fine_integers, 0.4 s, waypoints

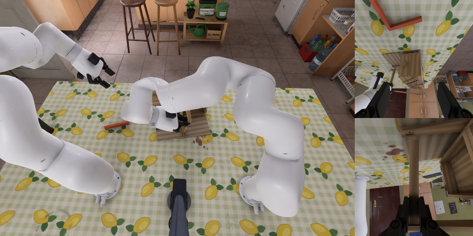R 317 -10 157, 20 -81 -56, 98 15 14, 16. L 479 353 256, 0 -57 -82, 100 0 0, 75. Camera -89 3 796, 55 2 -83, 4 -100 0
31688,-983,15690,15143,16470,-6542,1604,47859,35275,25588,18743,18732,-5861,7519

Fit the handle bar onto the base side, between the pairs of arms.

31531,-591,14952,15179,16472,-6504,20,47860,35270,25589,18738,18729,-5867,7520
